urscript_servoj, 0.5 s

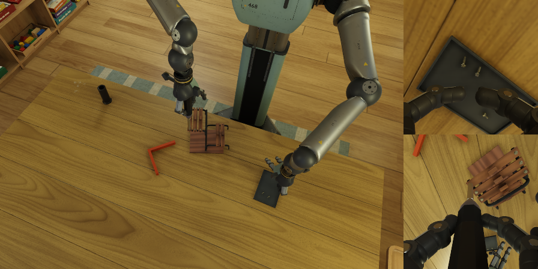R joints 117 31 -121 103 -65 19 -8, 537 -157 324, 1 6 -100, -98 19 0, 21, tips 0 -22 144, 23 77 145, 0 17 145, -23 78 145. L joints 65 31 -90 60 -71 -7 -33, 561 252 38, -10 -5 -99, 86 50 -11, 9, tips 0 14 129, 23 -103 129, 0 -12 131, -23 -103 129. Torso joints 837. Base. Camera 1106 123 1143, -50 -20 -85, -37 93 0
servoj([2.0399, 0.5356, -2.1120, 1.8042, -1.1375, 0.3246, -0.1383]) # right
rq_move(212) # right
set_thumb([0.000, -0.022, 0.144]) # right
set_index([0.023, 0.077, 0.145]) # right
set_middle([0.000, 0.017, 0.145]) # right
set_ring([-0.023, 0.078, 0.145]) # right
servoj([1.1316, 0.5331, -1.5674, 1.0437, -1.2443, -0.1259, -0.5687]) # left
rq_move(237) # left
set_thumb([0.000, 0.014, 0.129]) # left
set_index([0.023, -0.103, 0.129]) # left
set_middle([0.000, -0.012, 0.131]) # left
set_ring([-0.023, -0.103, 0.129]) # left
set_torso([0.837])
set_base([0.000, 0.000, 0.0000])

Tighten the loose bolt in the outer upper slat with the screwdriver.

servoj([2.0454, 0.5276, -2.1278, 1.7915, -1.1271, 0.3414, -0.2769]) # right
rq_move(243) # right
set_thumb([0.000, -0.002, 0.136]) # right
set_middle([0.000, -0.012, 0.129]) # right
servoj([1.1315, 0.5336, -1.5673, 1.0447, -1.2438, -0.1266, -0.5684]) # left
set_base([0.000, 0.000, -0.0001])
